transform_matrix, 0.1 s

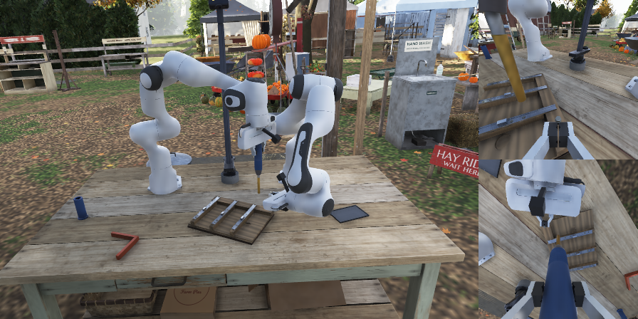R 429 139 334, 1 0 -100, 73 -69 0, 32. L 425 197 125, -75 -63 -19, -64 76 0, 2. Camera 1645 69 798, -93 -1 -38, 1 100 -5
right matrix: 0.688 0.725 0.009 0.429 0.725 -0.688 0.004 0.139 0.009 0.004 -1.000 0.334; gripper: 0.032
left matrix: -0.146 -0.644 -0.751 0.425 -0.118 0.765 -0.633 0.197 0.982 -0.003 -0.188 0.125; gripper: 0.002

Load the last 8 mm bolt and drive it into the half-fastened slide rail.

right matrix: 0.609 0.793 0.007 0.421 0.793 -0.609 0.013 0.177 0.015 -0.002 -1.000 0.356; gripper: 0.000
left gripper: 0.000
